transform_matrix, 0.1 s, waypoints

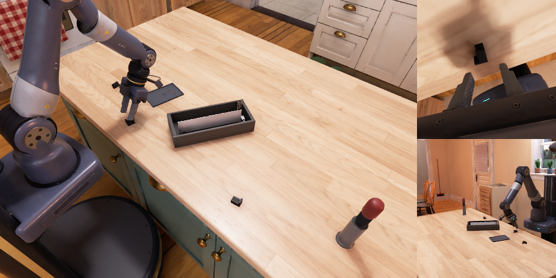R 362 -28 56, -46 14 -88, -32 -95 2, 44. Base. Camera -132 -682 748, 58 35 -74, 53 -85 0
matrix: 0.829 -0.321 -0.458 0.362 -0.290 -0.947 0.138 -0.028 -0.478 0.019 -0.878 0.056; gripper: 0.044
base: 0.000 0.000 0.000

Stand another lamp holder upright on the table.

matrix: 0.677 -0.342 -0.652 0.368 -0.257 -0.940 0.226 -0.029 -0.690 0.015 -0.724 0.055
base: 0.000 0.001 0.000
